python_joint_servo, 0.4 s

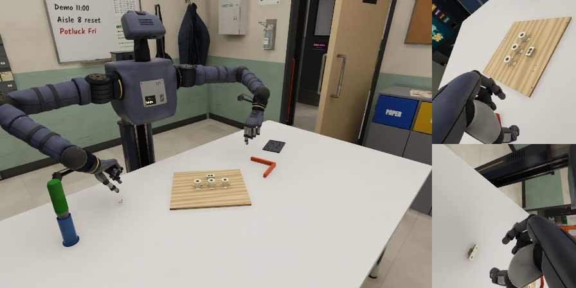R joints 74 89 -101 116 128 -68 -148, 309 -306 76, 29 41 -86, -82 57 0, 28, tips 15 17 124, 15 77 126, 6 43 74, -10 41 66, -22 39 59. L joints 81 73 -90 107 111 -54 -46, 469 277 143, 0 0 -100, -34 94 0, 32, tips 15 -14 124, 15 -79 125, 6 -43 74, -10 -41 66, -21 -39 59. Torso joints 655. Camera 1186 -616 624, -66 63 -41, 69 73 0
right.servo_j([1.283, 1.556, -1.763, 2.017, 2.227, -1.186, -2.579])
right.gripper.move(0.028)
right.move_thumb(0.015, 0.017, 0.124)
right.move_index(0.015, 0.077, 0.126)
right.move_middle(0.006, 0.043, 0.074)
right.move_ring(-0.010, 0.041, 0.066)
right.move_little(-0.022, 0.039, 0.059)
left.servo_j([1.421, 1.282, -1.574, 1.866, 1.945, -0.946, -0.811])
left.gripper.move(0.032)
left.move_thumb(0.015, -0.014, 0.124)
left.move_index(0.015, -0.079, 0.125)
left.move_middle(0.006, -0.043, 0.074)
left.move_ring(-0.010, -0.041, 0.066)
left.move_little(-0.021, -0.039, 0.059)
torso.move(0.655)

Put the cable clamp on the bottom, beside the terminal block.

right.servo_j([1.286, 1.529, -1.758, 2.019, 2.186, -1.198, -2.503])
right.move_index(0.014, 0.077, 0.126)
right.move_ring(-0.010, 0.040, 0.066)
right.move_little(-0.021, 0.039, 0.059)
left.servo_j([1.421, 1.281, -1.574, 1.864, 1.946, -0.946, -0.812])
left.move_middle(0.006, -0.044, 0.074)
left.move_ring(-0.010, -0.040, 0.065)
